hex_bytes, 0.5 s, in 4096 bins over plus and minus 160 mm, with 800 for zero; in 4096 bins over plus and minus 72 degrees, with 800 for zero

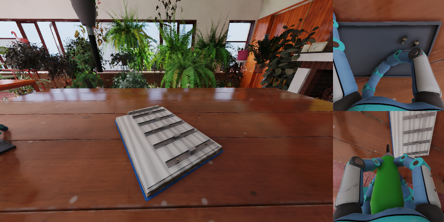R -129 -102 229, 0 100 1, 93 0 -36, 26, tips 0 -20 122, 20 0 122, 0 19 122, -21 0 122. L -505 219 228, 0 100 0, -91 0 -42, 0, tips 0 6 110, 92 0 112, 0 -6 110, -91 0 112. Base. Head -24 25. Camera 220, 0 42 91, 100 0 0

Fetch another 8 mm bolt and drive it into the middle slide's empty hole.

800800800800800800E9C8008008008008008008008008008008008007BD8046EB800800800FFF8007DA7EE7B180083C80084C7D186780083F800800800800800
